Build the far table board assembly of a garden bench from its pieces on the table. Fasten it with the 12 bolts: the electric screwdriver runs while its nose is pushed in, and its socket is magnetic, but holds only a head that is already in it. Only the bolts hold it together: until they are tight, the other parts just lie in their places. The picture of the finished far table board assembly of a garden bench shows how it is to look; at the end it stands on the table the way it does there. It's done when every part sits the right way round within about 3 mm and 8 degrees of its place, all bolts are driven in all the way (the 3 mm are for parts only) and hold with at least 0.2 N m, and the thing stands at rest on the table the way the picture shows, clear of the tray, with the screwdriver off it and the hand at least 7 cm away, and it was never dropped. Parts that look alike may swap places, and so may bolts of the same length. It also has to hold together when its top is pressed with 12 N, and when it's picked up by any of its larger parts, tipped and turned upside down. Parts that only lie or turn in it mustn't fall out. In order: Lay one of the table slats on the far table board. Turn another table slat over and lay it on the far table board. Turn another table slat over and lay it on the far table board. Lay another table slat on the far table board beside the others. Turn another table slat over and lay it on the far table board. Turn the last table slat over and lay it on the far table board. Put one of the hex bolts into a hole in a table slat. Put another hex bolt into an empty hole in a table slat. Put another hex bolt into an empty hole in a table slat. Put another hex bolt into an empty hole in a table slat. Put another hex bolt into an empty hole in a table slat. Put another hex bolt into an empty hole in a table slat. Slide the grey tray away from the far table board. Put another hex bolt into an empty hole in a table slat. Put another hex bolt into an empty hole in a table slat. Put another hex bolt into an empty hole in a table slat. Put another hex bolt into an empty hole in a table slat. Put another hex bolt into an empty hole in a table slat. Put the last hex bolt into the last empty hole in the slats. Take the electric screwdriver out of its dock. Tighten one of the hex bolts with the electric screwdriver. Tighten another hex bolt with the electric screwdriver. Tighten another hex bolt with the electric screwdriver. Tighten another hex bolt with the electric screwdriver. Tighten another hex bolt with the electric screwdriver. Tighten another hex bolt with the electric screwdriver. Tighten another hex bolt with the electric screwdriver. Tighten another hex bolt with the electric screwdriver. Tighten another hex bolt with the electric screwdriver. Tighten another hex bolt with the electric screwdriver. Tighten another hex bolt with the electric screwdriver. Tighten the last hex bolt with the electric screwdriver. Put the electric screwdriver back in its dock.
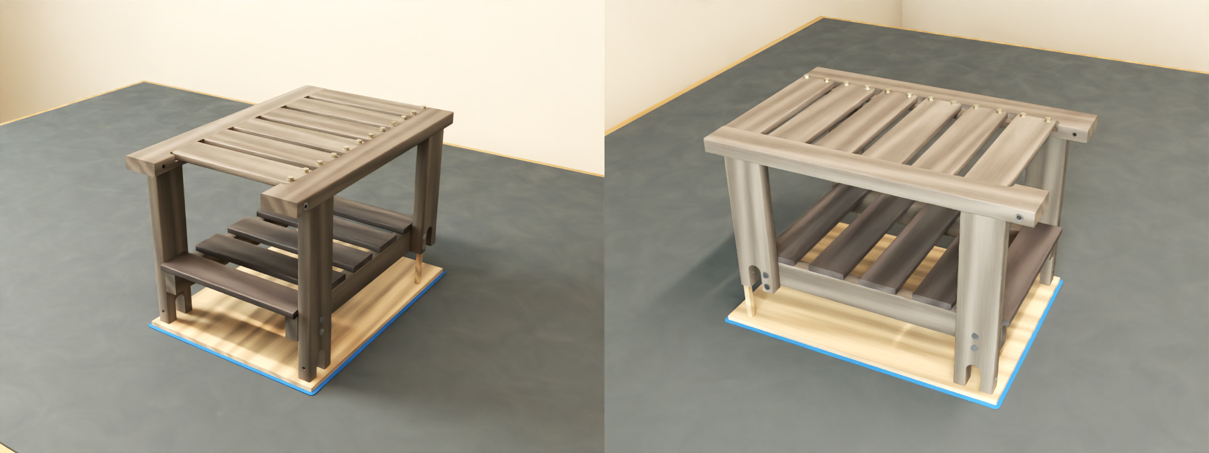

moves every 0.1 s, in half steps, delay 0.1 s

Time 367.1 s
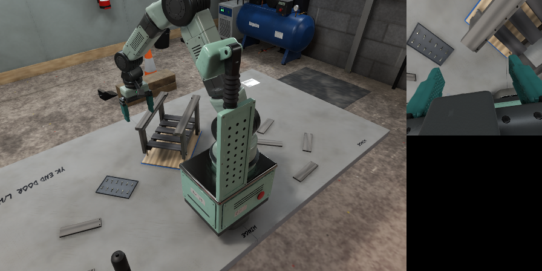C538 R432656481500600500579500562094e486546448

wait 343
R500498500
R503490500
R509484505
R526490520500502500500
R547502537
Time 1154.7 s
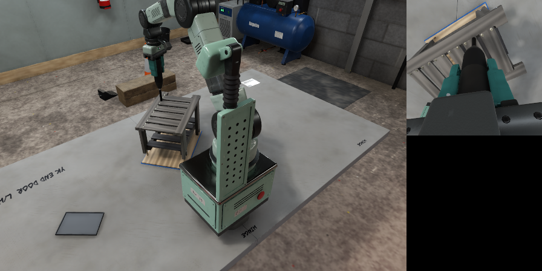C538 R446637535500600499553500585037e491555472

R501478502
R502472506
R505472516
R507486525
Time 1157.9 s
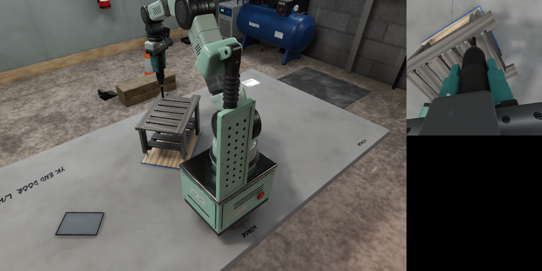C538 R447635541500600500553500585037e491557475

R501508502
R501508502
R500508500
R500508500
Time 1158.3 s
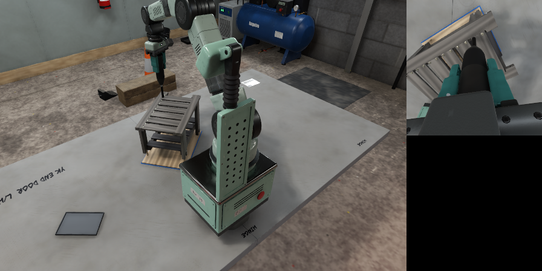C538 R447635541500600499553500585037e491557476

R500508500
hold
hold
R500508500
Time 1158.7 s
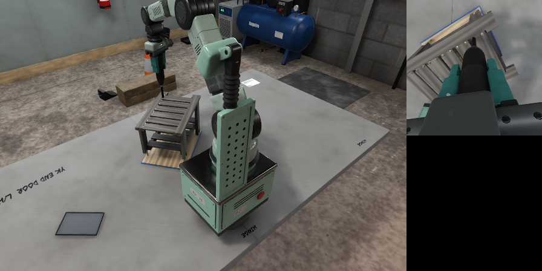C538 R447635541500600500553500585037e491558476

hold
hold
hold
R501508502
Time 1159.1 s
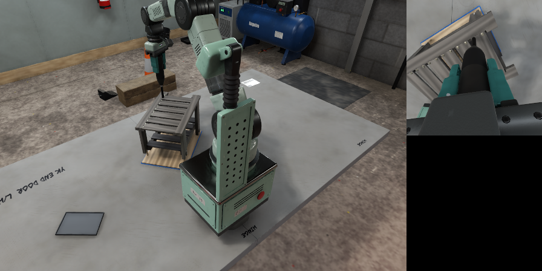C538 R447636541500600500553500585037e491558476

hold
hold
R500508500
hold
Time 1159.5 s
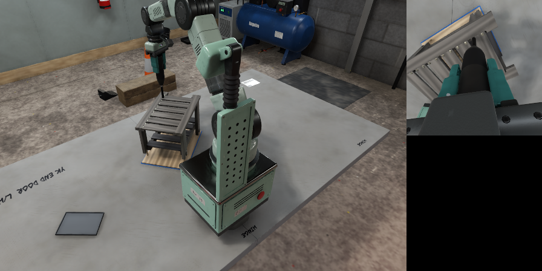C538 R447636541500600499553501585037e491558476

hold
hold
hold
hold
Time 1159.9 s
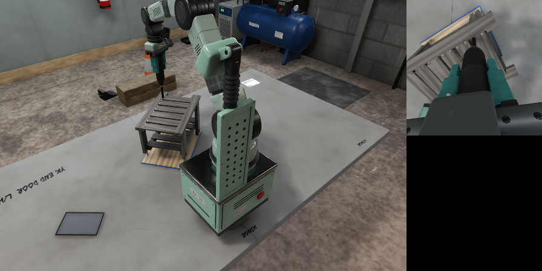C538 R447636541500600499553500585037e491558476

R500508500
hold
hold
hold
